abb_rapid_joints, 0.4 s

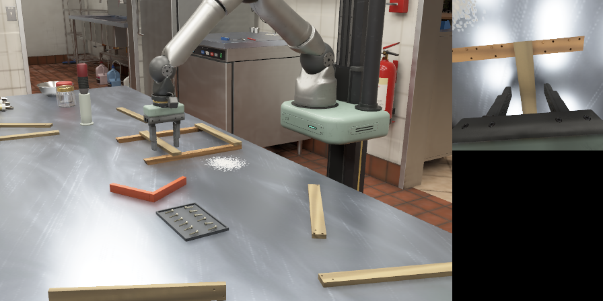R joints -6 46 -5 89 5 45 89, 622 23 25, 0 0 -100, 100 0 0, 60. Torso joints 451. Base. Camera 1177 1358 455, -47 -83 -30, -87 50 0
MoveAbsJ [-5.6,46.4,-4.8,88.8,5.0,45.0,88.8], vmax, fine, tool0;
g_MoveTo 59.6;
Set_torso [450.7];
Set_base [0.0,0.0,0.0];

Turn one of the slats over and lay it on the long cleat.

MoveAbsJ [-5.9,43.5,-5.2,88.5,4.9,48.1,88.9], vmax, fine, tool0;
